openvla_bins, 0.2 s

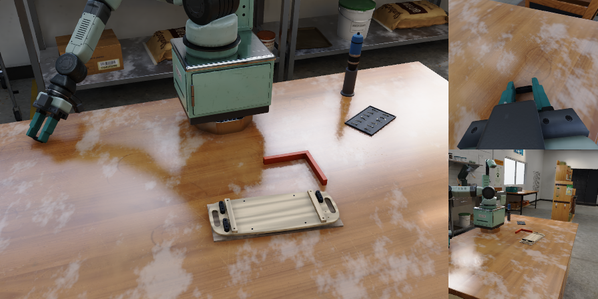R -542 -40 1330, -38 91 -19, -88 -29 39, 37. Camera 1541, 0 -81 -59

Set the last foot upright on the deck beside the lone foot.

128 129 128 128 128 128 88
